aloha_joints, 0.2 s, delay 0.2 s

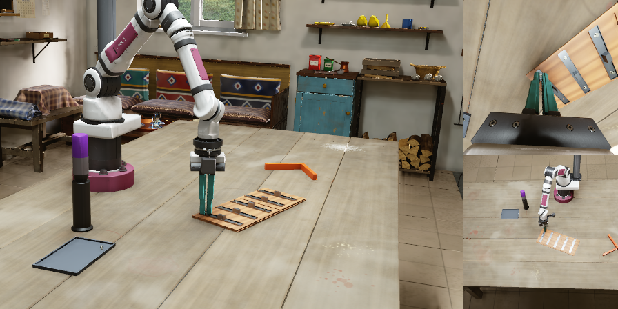R joints 22 41 110 -10 33 37, 356 -145 784, 1 -1 -100, 91 41 0, 5. Camera 752 -1339 1242, -26 93 -25, 96 28 4
[0.379, 0.715, 1.917, -0.172, 0.582, 0.639, 0.06]

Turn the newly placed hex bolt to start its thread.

[0.378, 0.723, 1.911, -0.177, 0.586, 1.459, 0.00]
